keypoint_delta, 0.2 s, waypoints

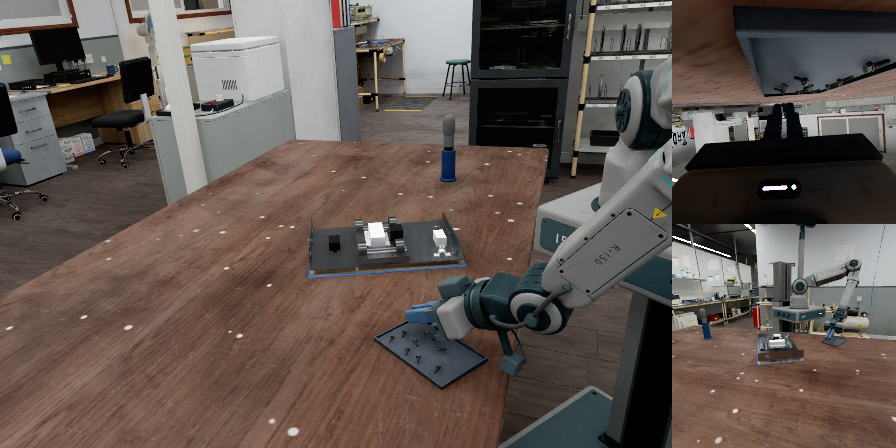R 94 463 683, -63 47 62, -70 0 -71, 6. Base. Camera 497, -3 40 92, 100 7 0

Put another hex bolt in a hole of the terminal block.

R500509500497500497503500503 B500500500
